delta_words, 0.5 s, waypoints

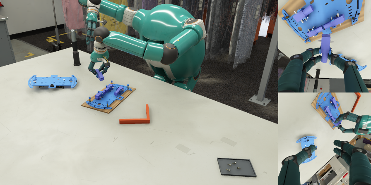R -269 405 1328, -11 82 -57, 33 -51 -80, 47, tips 0 -33 145, 12 31 146, -12 32 146. L -210 522 1179, -20 91 37, -83 5 -56, 11, tips 0 13 145, 12 -17 146, -12 -13 146. Base. Camera 651, 0 48 88, 100 0 0

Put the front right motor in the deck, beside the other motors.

R right 0 open 1t500500500i500500500m500500500 L right 39 down 23 near 35 tipnear 18 cw 30 tipleft 3 close 11t500474486i500524489m500521490 B500500500
